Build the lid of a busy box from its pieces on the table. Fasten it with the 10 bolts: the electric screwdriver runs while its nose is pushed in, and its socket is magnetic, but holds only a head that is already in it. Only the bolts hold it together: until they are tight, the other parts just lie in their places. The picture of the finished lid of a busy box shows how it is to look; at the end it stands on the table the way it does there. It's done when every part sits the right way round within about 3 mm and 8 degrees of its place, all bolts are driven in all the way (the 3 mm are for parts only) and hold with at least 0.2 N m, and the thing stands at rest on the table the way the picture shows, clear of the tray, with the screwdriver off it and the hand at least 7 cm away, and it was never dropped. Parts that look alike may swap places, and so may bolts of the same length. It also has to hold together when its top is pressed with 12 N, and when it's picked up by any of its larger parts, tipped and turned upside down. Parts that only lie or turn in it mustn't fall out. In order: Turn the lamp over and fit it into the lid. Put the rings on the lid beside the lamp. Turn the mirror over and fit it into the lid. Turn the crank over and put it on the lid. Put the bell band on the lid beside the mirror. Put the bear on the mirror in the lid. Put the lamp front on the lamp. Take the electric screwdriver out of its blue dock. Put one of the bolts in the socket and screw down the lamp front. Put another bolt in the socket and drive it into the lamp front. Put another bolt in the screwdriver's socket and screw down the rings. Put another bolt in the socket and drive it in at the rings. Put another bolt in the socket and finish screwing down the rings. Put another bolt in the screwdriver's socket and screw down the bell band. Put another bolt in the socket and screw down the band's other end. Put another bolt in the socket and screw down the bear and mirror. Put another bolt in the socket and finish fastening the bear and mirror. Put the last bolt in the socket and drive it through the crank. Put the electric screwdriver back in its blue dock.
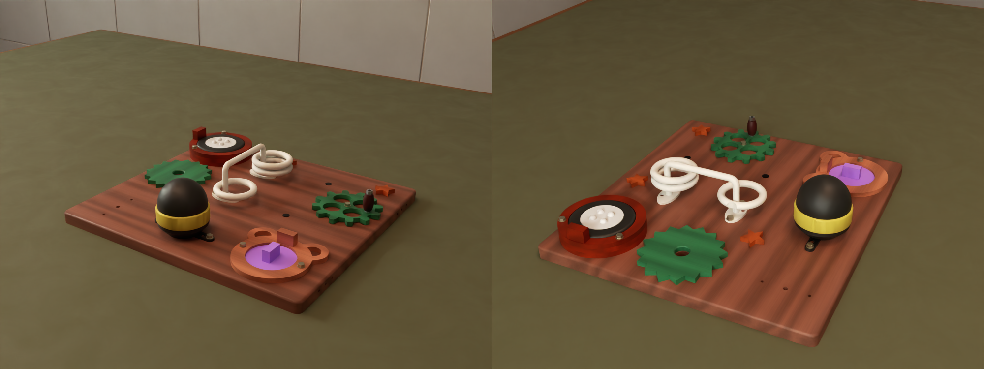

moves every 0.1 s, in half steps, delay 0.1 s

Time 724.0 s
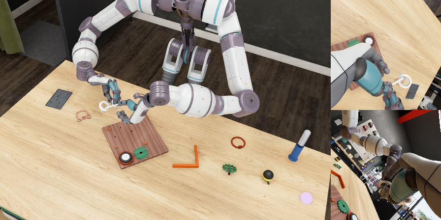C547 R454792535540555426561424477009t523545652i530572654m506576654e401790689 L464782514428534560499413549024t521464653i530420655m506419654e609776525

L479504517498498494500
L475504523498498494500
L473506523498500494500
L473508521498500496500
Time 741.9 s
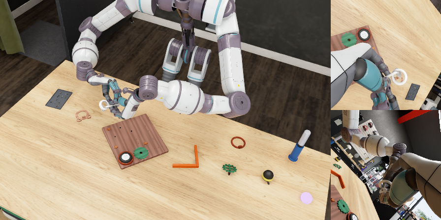C547 R454792535540554426561424477030t521533653i530583654m506583654e401790689 L454785522429538558494414550001t522451652i530431654m506429653e599778524

Lt502488496
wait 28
R498498504 L502502496
R496494510 L504504492
R491486520 L508510486i500510496
R487476530 L513516480
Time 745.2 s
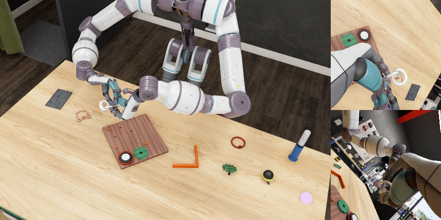C547 R453792536540555426561424477030t521533653i530583654m506583654e401789690 L454786521429539558494414550001t522451652i530431654m506429653e599778524

R481472537 L519530477496502492500
R477470541502498502500e479460539 L523544481491504484500
R471470539508498504500 L527558485485506475500
R465470535514496508500 L528568491483506469500
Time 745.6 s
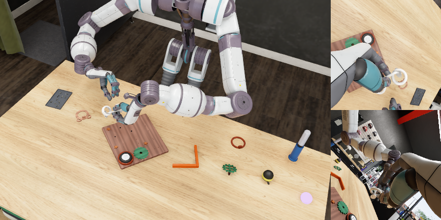C547 R449785544539556427562425476030t521533653i530583654m506583654e396780699 L459793517433546558489416554001t522451652i530431654m506429653e601777524

R461476527520494513500 L532570491483506467500e491478484
R457478521525494517500 L532570493481508467500
R457478519529494521500 L530566491481508467500
R459480519531492521500 L526560493481508467500
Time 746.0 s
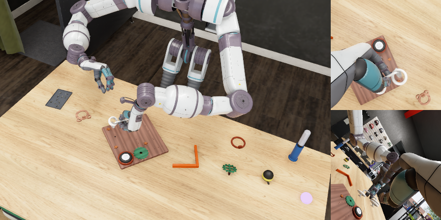C547 R441781550535570438570436468030t521533653i530583654m506583654e384760700 L466808515448566554475428564001t522451652i530431654m506429653e599773521

R457482517533492521500 L522552495481508465500
R455482514535492521500 L520546497481508465500
R453482514533492523500 L516538497483506469500
R453484514533492523500 L514538496485506475500
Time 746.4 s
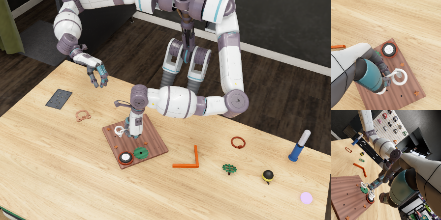C547 R432778554526587458580456460030t521533653i530583654m506583654e377746694 L472819513468582547463444574001t522451652i530431654m506429653e593771519

R455484514533494523500 L508538498489504482500e476492495
R455482514535494523500 L504540500492502490500
R460484513533492521500 L500538502
R464488511529492519500 L500534502500502498500
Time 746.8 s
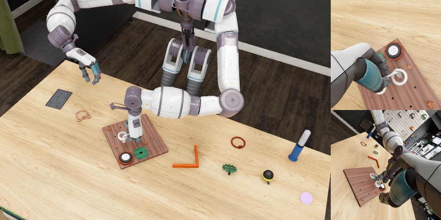C547 R423776558514596477587477456030t521533653i530583654m506583654e375744688 L473827513478588542460453578001t522451652i530431654m506429653e589770519

R470488509525494517500 L500524500
R474492509522496515500 L500516500
R484494507516496511500 L500508500
R492498506510498506500
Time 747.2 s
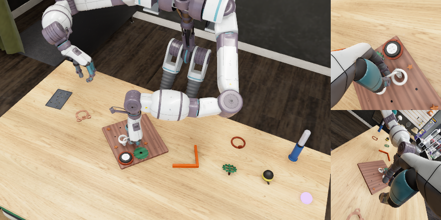C547 R415773561502600497590496457030t521533653i530583654m506583654e374744678 L474833513479588542460453579001t522451652i530431654m506429653e589773520

R496498502
hold
R500500500
hold
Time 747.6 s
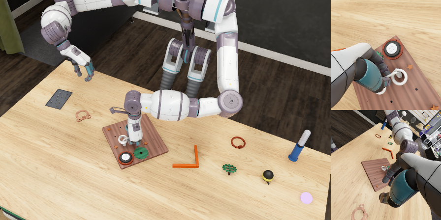C547 R414773562500600500591499458030t521533653i530583654m506583654e374744677 L474833513479588542460453579001t522451652i530431654m506429653e589773520

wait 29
Lm500505498
hold
hold
Lm500504498
hold
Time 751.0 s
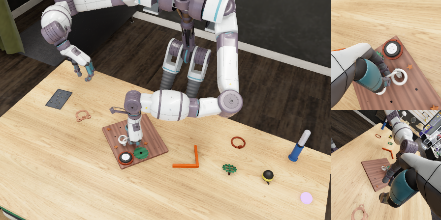C547 R414773562500600500591499458030t521533653i530583654m506583654e374744677 L474833513479588542460453579001t522451652i530431654m506429653e589773520

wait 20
L500502500498498500500
L500502500496498498500
L500506502492496496500
L498508502488494492500
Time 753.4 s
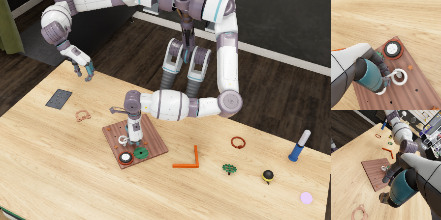C547 R414773562500600500591499458030t521533653i530583654m506583654e374744677 L474833513480590539458456579001t522451652i530431654m506429653e588773520

L498512502488494492500
L498508500492494496500
L500508500496496498500
hold
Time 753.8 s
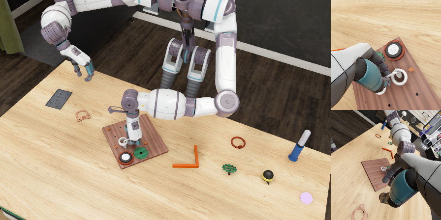C547 R414773562500600500591499458030t521533653i530583654m506583654e374744677 L473835513482593533453462580001t522451652i530431654m506429653e586774520

L500502500
L500502500500504500500
hold
L502500500500500500500
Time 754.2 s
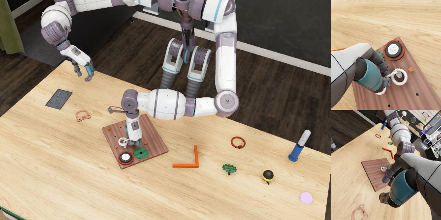C547 R414773562500600499591499458030t521533653i530583654m506583654e374744677 L473835513483593533455463581001t522451652i530431654m506430653e586773520

L502500500500496500500
L500502500500496500500
hold
L498500500500504500500
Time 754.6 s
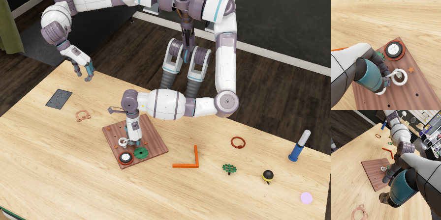C547 R414773562500600500591499458030t521533653i530583654m506583654e374744677 L473836513482593533453462580001t522451652i530431654m506430653e585774521

L500500498
L500500498500500500500t501487496
L502500498
hold
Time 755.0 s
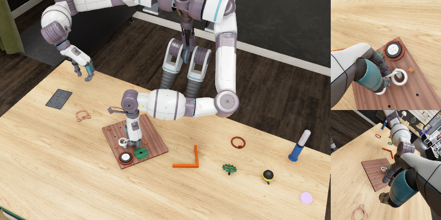C547 R414773562500600500591499458030t521533653i530583654m506583654e374744677 L474836512482593533454462580001t522451652i530431654m506429653e586774521

hold
L500502500
hold
hold
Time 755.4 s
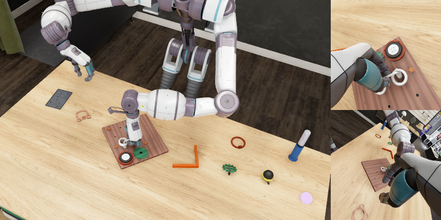C547 R414773562500600499591499458030t521533653i530583654m506583654e374744677 L474836512482593533454462580001t522451652i530431654m506429653e586774521

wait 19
Lt502487495
hold
hold
hold
hold
hold
hold
hold
hold
hold
hold
hold
hold
hold
hold
hold
hold
hold
Li499509497
hold
hold
hold
hold
hold
hold
hold
hold
hold
hold
hold
hold
hold
Lt501494498i500504498m500502499
Lt500501500i500499500m500499500
hold
Li500499500m500499500
Lt500500499i500499500m500499500
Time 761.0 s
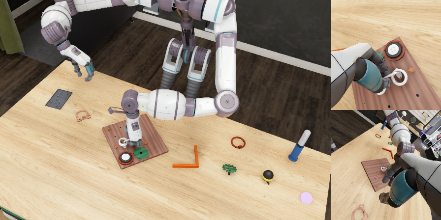C547 R414773562500600499591499458030t521533653i530583654m506583654e374744677 L474836512482593533454462580004t522453652i530430654m506428653e586774521

Lt500501500i500498500m500498500
Lt500506500i500494500m500495500
Lt500510501i500492500m500493501
hold
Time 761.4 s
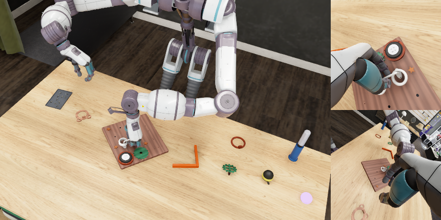C547 R414773562500600499591499458030t521533653i530583654m506583654e374744677 L474836512482593533454462580015t522459652i530424654m505423653e586774521

Lt500505501i500496501
hold
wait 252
L500490500e500490494
L498478500
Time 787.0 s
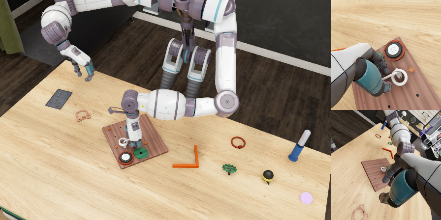C547 R414773562500600500591499458030t521533653i530583654m506583654e374744677 L474836512482593533454462580023t521464653i530420655m505420654e586773520

L498468500
L500470502
L502480502
hold
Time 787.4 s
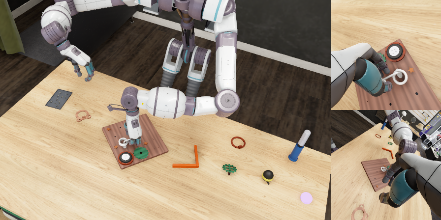C547 R414773562500600500591499458030t521533653i530583654m506583654e374744677 L473831513482593533454463580023t521464653i530420655m505420654e585771519

L500498500
hold
hold
hold
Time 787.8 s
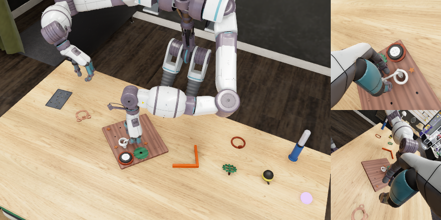C547 R414773562500600500591499458030t521533653i530583654m506583654e374744677 L474829513482593533454462580023t521464653i530420655m505420654e585771519

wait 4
Lt500502501i500497501
Lt499512503i498485503m501508495
Lt499529502i495470502m502522473
Lt500538499i494464498m502524453
Lt501536496i494468495m503513451
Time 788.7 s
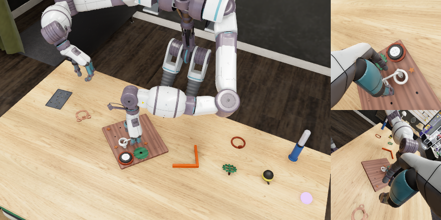C547 R414773562500600499591499458030t521533653i530583654m506583654e374744677 L474829513482593533454462580047t520485656i527396658m506439634e585771519

Lm501504473
Lm500501491
Lm500499495
Lm500499496
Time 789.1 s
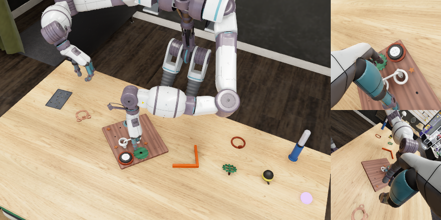C547 R414773562500600500591499458030t521533653i530583654m506583654e374744677 L474829513482593533454462580084t521513652i522371653m508446596e585771519

hold
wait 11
Lt500494501i500502500
L502492498t500490501i500505501
L506480494500498498500t500489501i500507501
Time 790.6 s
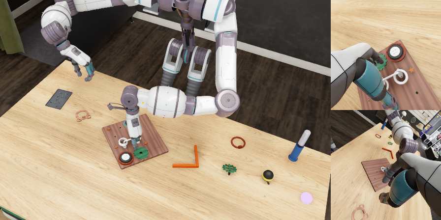C547 R414773562500600500591499458030t521533653i530583654m506583654e374744677 L474829513482593533454462580077t522508653i522374653m509446593e586771519

L515460484500496496500t500490500i500508501
L525450475500494496500t500490500i500510501e513452474
Re498492498 L541454459498492494500t499489500i499510500e529434467
L560466444500492494500i499510500e543426467
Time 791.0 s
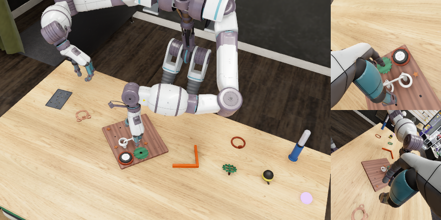C547 R414773562501600499591499458030t521533653i530583654m506583654e374743677 L479820507483593531449465579058t521494653i522386655m509446593e589763515

L570482432502492492500t500494500i500510500e553434476
L575492425502492492500t500496500i500506500
L577498423500492492500t500496500i500505500e552470494
L577500423500492492500t500498500i500503500
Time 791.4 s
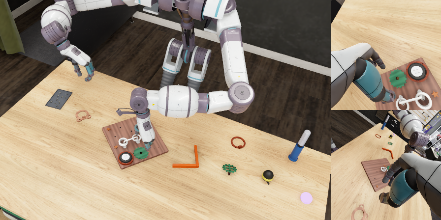C547 R414773562500600499591499458030t521533653i530583654m506583654e374743677 L492818495486594532444466576047t521488653i521395655m509446593e597754512

L577498423500492494500t501492500i501509500m500500497
L575500425500492494500t501485499i501516499m500501496e544480502
L575502425498490492500t500501500i500498500m500500501
L575500425498490492500
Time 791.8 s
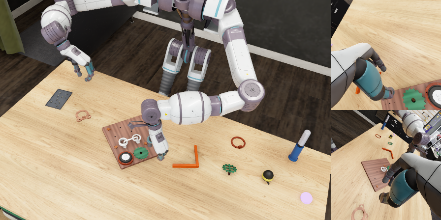C547 R414773562500600499591499458030t521533653i530583654m506583654e374743677 L509818477489594531437469571031t522478653i522407654m509446591e609749512

L577502427500492492500e534482501
L577500427500492494500
L579498427498492492500
L579500427498492492500e526484503
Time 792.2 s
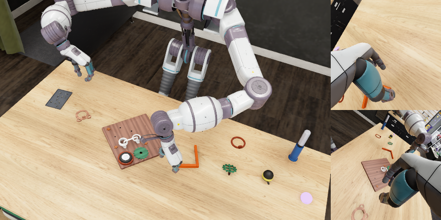C547 R414773562500600499591499458030t521533653i530583654m506583654e374743677 L525818462492595531431472567043t521486653i522398655m509446593e615746512

L577502425498492492500
L575502423498490494500
L575502425500490494500e508486498
L575498425500492492500
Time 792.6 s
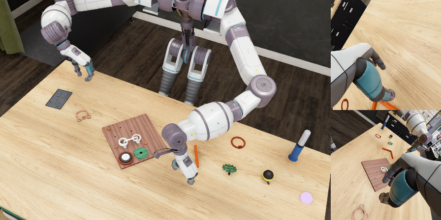C547 R414773562500600499591499458030t521533653i530583654m506583654e374743677 L541818446494595531426475562044t521486653i522398655m509446593e618743512

L577496429498492492500
L576500433498492492500
L580500441498492492500e508488498
L582502451498492492500
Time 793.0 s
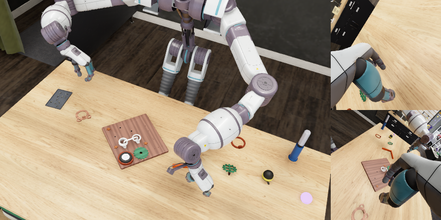C547 R414773562500600499591499458030t521533653i530583654m506583654e374743677 L555818434497595531422478559044t521486653i522398655m509446593e618741512

L589502465498492494500
L593500479500492494500
L600498491500492492500e544488514
L602500500502492492500
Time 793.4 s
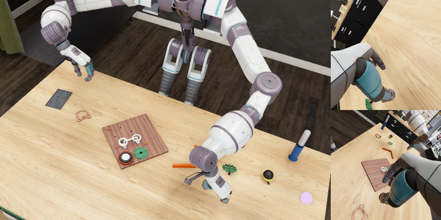C547 R414773562501600499591499458030t521533653i530583654m506583654e374743677 L576818427500595531417482553044t521486653i522398655m509446593e625739513

L604502506502492494500
L604506510502490494500
L606504510502490492500e553488520
L606500508502492492500
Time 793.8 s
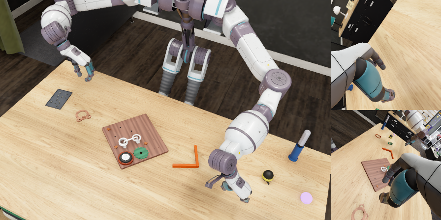C547 R414773562501600499591499458030t521533653i530583654m506583654e374743677 L598819429502594533413486547044t521486653i522398655m509446593e636737518

L608498512502492494500
L608496514504492494500
L610496514504492494500
L608498512502492492500e541486523
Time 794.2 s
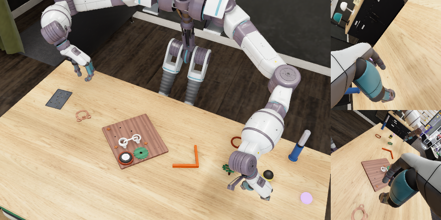C547 R414773562501600499591499458030t521533653i530583654m506583654e374743677 L620818432504593535410488542044t521486653i522398655m509446593e647735523

L608498510502492492500
L606500508502490494500
L606504510502490494500
L604502512502492492500
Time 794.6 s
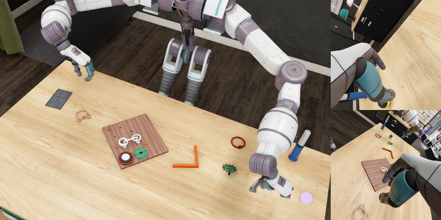C547 R414773562501600499591499458030t521533653i530583654m506583654e374743677 L642818434506593537407491536044t521486653i522398655m509446593e654734527

L604498510502492492500
L604498508502492492500e520490513
L604504508502492494500
L600512507502492494500
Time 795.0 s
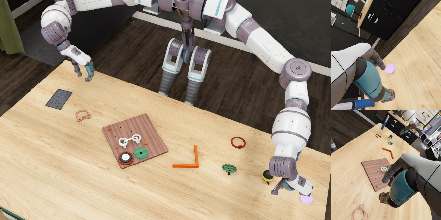C547 R414773562500600499591499458030t521533653i530583654m506583654e374743677 L664818436508591540405495530044t521486653i522398655m509446593e658732530

L592526507502492492500
L580540507502492492500
L560556506502492494500
L544564504502494494500
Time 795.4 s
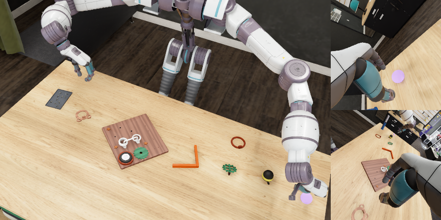C547 R414773562500600499591499458030t521533653i530583654m506583654e374743677 L679824437509590542403498525044t521486653i522398655m509446593e657735530

L528566503502496494500
L518558503502496494500
L510540500
L506524498
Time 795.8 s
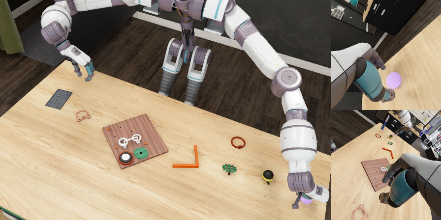C547 R414773562500600500591499458030t521533653i530583654m506583654e374743677 L685837438510589545402501521044t521486653i522398655m509446593e649744527

L504512500
hold
L500500500
hold
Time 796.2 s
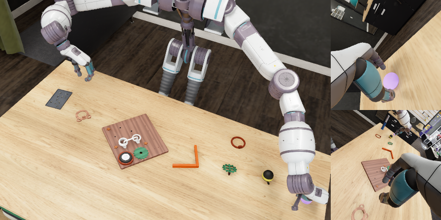C547 R414773562500600499591499458030t521533653i530583654m506583654e374743677 L686838438511589544402501521044t521486653i522398655m509446593e648745527

hold
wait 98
L500504502
L500510502
L500516506
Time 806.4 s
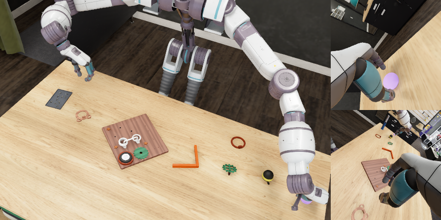C547 R414773562500600499591499458030t521533653i530583654m506583654e374743677 L686839438511589544402501521044t521486653i522398655m509446593e648745527

L500522508502500502500
L502522510502502502500
L500518508
L500510504
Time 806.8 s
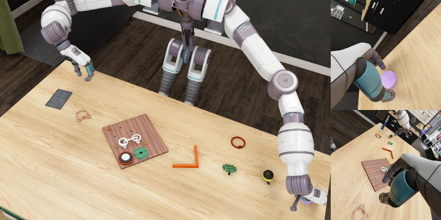C547 R414773562500600500591499458030t521533653i530583654m506583654e374743677 L686843439510589545402500522044t521486653i522398655m509446593e647747527

L500506502
hold
hold
Lt500498500i500502500
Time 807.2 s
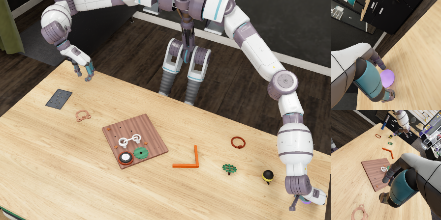C547 R414773562500600499591499458030t521533653i530583654m506583654e374743677 L686844440510589545402500522042t521485653i522398655m509446593e648747527

Lt500499500i500501500
Lt500496500i500504500m500500498
Lt500496500m500500496
Lt500496500i500503500
Lt500496500i500503500m500500496
Lt500499500i500501500m500500503
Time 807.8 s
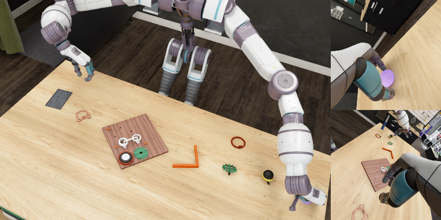C547 R414773562500600500591499458030t521533653i530583654m506583654e374743677 L686844440510589545402500522037t521481653i522402655m509446589e648747527

Lt500498500i500503500
Lt500498500i500503500m500500503
Lt500497500i500504500m500500497
Lt500497500i500503500
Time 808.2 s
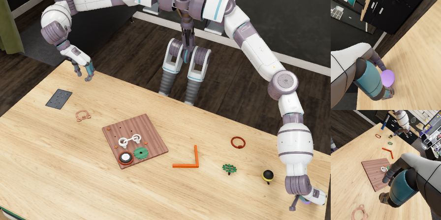C547 R414773562500600499591499458030t521533653i530583654m506583654e374743677 L686844440510589545402500522033t521479653i522405655m509446592e648747527

Lt500497500i500503500m500500496
Lt500496500i500504500m500500497
hold
Lt501496499m500500498
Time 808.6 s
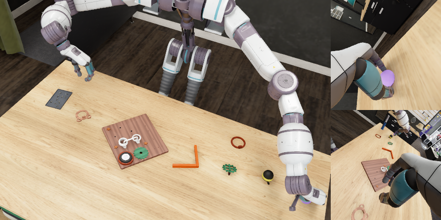C547 R414773562500600499591499458030t521533653i530583654m506583654e374743677 L686844440510589545402500522031t521478653i521406655m509446587e648747527

hold
hold
Lt500496500i501504499
hold
